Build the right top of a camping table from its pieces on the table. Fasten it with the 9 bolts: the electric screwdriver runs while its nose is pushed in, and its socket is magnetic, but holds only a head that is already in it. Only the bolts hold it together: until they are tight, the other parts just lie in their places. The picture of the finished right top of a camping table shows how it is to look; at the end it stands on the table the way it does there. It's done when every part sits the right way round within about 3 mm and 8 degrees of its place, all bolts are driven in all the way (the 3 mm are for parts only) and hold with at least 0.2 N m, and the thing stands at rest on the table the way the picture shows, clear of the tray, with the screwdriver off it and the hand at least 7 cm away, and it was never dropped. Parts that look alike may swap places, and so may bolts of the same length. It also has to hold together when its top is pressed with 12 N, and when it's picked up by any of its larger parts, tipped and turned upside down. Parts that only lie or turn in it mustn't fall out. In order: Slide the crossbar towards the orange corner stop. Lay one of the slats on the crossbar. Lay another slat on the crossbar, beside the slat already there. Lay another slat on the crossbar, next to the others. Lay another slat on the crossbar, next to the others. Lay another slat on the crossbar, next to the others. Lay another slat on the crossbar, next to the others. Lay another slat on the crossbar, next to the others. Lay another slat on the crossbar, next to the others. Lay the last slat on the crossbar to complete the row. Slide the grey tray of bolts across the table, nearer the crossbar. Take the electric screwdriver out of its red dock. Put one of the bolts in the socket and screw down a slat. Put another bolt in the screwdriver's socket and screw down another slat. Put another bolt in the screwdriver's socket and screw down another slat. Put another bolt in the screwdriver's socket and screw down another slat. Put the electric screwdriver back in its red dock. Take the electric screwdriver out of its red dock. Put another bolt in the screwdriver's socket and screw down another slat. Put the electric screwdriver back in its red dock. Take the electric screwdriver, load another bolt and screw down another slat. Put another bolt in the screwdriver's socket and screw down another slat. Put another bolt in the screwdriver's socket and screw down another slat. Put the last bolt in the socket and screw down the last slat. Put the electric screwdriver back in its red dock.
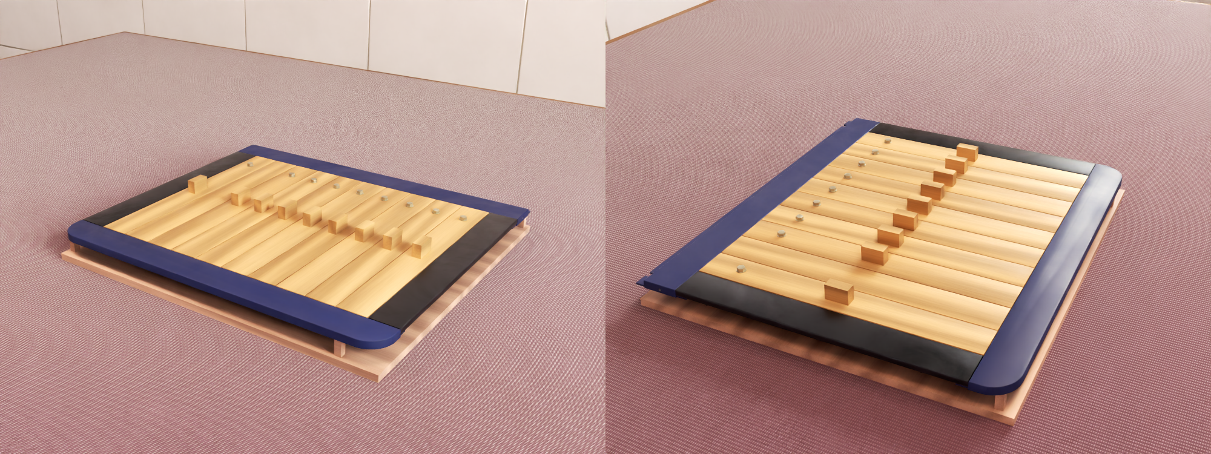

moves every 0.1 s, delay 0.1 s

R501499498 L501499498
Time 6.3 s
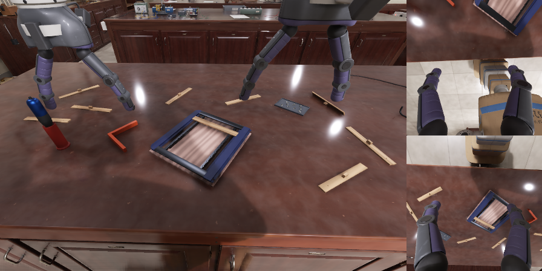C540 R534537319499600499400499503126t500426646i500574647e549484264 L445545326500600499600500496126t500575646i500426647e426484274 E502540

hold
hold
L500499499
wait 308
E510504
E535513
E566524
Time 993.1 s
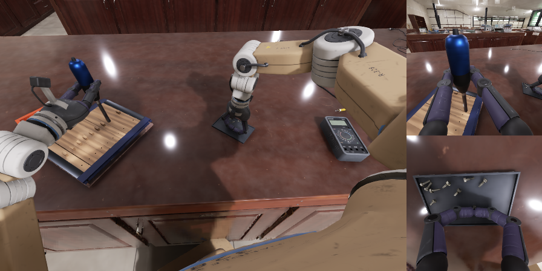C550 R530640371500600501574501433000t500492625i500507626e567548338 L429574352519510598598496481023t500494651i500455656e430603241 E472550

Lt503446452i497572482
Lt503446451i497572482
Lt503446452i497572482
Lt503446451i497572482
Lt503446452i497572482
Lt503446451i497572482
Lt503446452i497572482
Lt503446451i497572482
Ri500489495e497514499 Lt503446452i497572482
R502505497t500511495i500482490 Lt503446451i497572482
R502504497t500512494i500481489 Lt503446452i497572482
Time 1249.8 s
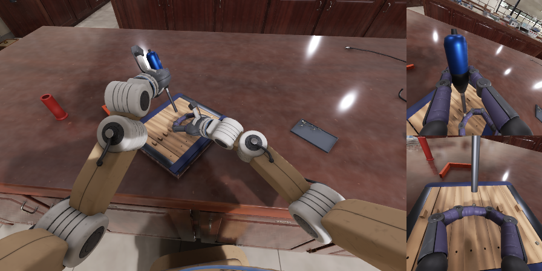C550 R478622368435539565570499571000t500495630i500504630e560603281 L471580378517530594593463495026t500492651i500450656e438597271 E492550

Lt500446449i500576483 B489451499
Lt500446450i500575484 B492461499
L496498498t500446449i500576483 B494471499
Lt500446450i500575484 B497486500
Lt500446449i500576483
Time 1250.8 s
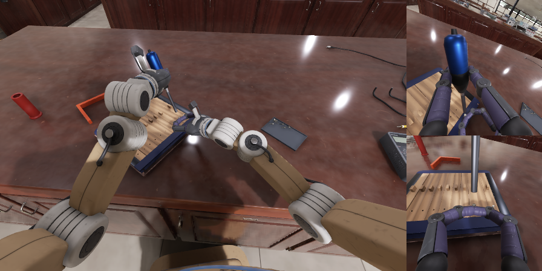C550 R478622369435540565570499571000t500495630i500504630e560603281 L471580378517530594593463495026t500492651i500450656e438597271 E492550

Lt500446449i500576483
Lt500446450i500575484
Lt500446449i500576483
Lt500446450i500575484
Lt500446449i500576483
Lt500446450i500575484
Lt500446449i500576483
Lt500446450i500575484
Lt500446449i500576483
Lt500446450i500575484
Lt500446449i500576483
Lt500446450i500575484
Lt500446449i500576483
Lt500446450i500575484
Lt500446449i500576483
Lt500446450i500575484
Lt500446449i500576483
Lt500446450i500575484
Lt500446449i500576483
Lt500446450i500575484
Lt500446449i500576483
Lt500446450i500575484
Lt500446449i500576483
Lt500446450i500575484
Lt500446449i500576483
Lt500446450i500575484
Lt500446449i500576483
Lt500446450i500575484
Lt500446449i500576483
Lt500446450i500575484
Lt500446449i500576483
Lt500446450i500575484
Lt500446449i500576483
Lt500446450i500575484
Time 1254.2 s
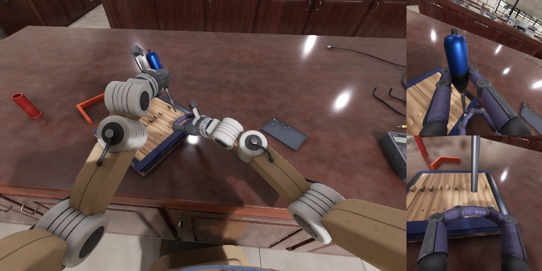C550 R478622369435540565570499571000t500495630i500504630e560603281 L471580378517530594593463495026t500492650i500450656e438597271 E492550

Lt500446449i500576483
Lt500446450i500575484
Lt500446449i500576483
Lt500446450i500575484
Lt500446449i500576483
Lt500446450i500575484
Lt500446449i500576483
Lt500446450i500575484
Lt500446449i500576483
Lt500446450i500575484
Lt500446449i500576483
Lt500446450i500575484
Lt500446449i500576483
Lt500446450i500575484
Lt500446449i500576483
R500499499 L500499499t500446450i500575484
L500500499t500446449i500576483
R500501499 L500503499t500446450i500575484
R500502499 L500504499499500500500t500446449i500576483
R500504499 L500506499499500499500t500446450i500575484
R500505499 L500507499t500446449i500576483
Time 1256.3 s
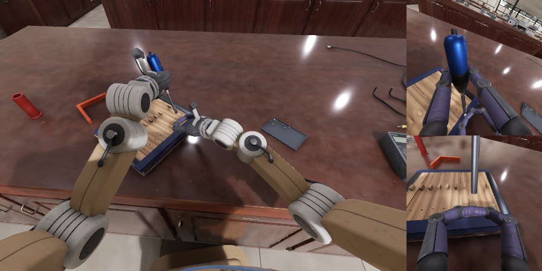C550 R478623369435539565570499571000t500495630i500504630e560603281 L471582378517531594593463495026t500492650i500450656e438597271 E492550

R500507500 L500510499t500446450i500575484
R501508500 L500510499499500500500t500446449i500576483
R501508500 L500511499t500446450i500575484
R500508499 L500510499t500446449i500576483
R500507499 L500508499t500446450i500575484
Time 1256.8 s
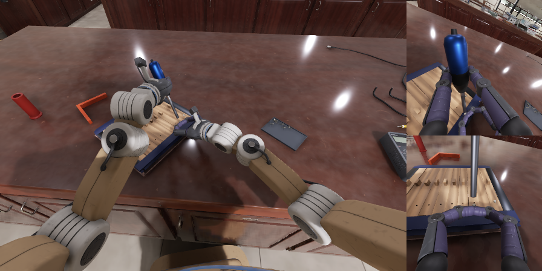C550 R478627369435540565570499571000t500495630i500504630e560604280 L471588378517532593592462496026t500492650i500450656e439599269 E492550

R500507499 L500506498t500446449i500576483
R500506499 L500505498t500446450i500575484
R499505499 L500504499t500446449i500576483
R499503499 L500502499t500446450i500575484
Lt500446449i500576483
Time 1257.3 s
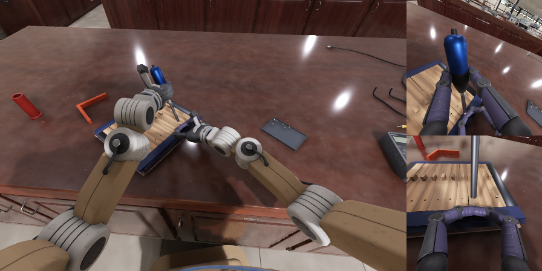C550 R478632369435539565570499571000t500495630i500504630e559604280 L471592378517532593592462496026t500492650i500450656e439600267 E492550

R500499499 L499499498t500446450i500575484
Lt500446449i500576483
Lt500446450i500575484
Lt500446449i500576483
Lt500446450i500575484
Lt500446449i500576483
Lt500446450i500575484
Lt500446449i500576483
Lt500446450i500575484
Lt500446449i500576483
Lt500446450i500575484
Lt500446449i500576483
Lt500446450i500575484
Lt500446449i500576483
Lt500446450i500575484
Lt500446449i500576483
Lt500446450i500575484
Lt500446449i500576483
Lt500446450i500575484
Lt500446449i500576483
Lt500446450i500575484
Lt500446449i500576483
Lt500446450i500575484
Lt500446449i500576483
Lt500446450i500575484
Lt500446449i500576483
Lt500446450i500575484
Lt501446449i500576483
Lt501446450i500575484
Lt501446449i500576483
Lt501446450i500575484
Lt501446449i500576483
Lt501446450i500575484
Lt501446449i500576483
Lt501446450i500575484
Lt501446449i500576483
Lt501446450i500575484
Lt501446449i500576483
Lt501446450i500575484
Lt501446449i500576483
Lt501446450i499575484
Lt501446449i499576483
Lt501446450i499575484
Lt501446449i499576483
Lt501446450i499575484
Lt501446449i499576483
Lt501446450i499575484
Lt501446449i499576483
Lt501446450i499575484
Lt501446449i499576483
Lt501446450i499575484
Lt501446449i499576483
Lt501446450i499575484
Lt501446449i499576483
Lt501446450i499575484
Lt501446449i499576483e495498503
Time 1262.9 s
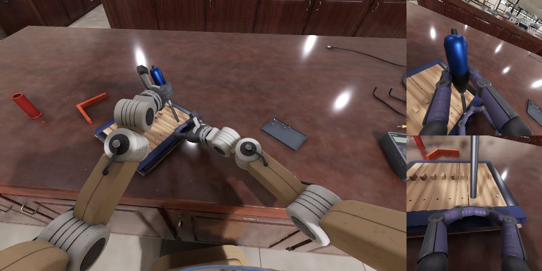C550 R478632369435540565570499571000t500495630i500504630e559604280 L471592378517532593592462496026t500492650i500450656e439600267 E492550

L501497499t501446450i499575484e483496508
Lt501446449i499576483e473493512
Lt501446450i499575484e469491514
Lt501446449i499576483e468488514
Lt501446450i499575484e472487513
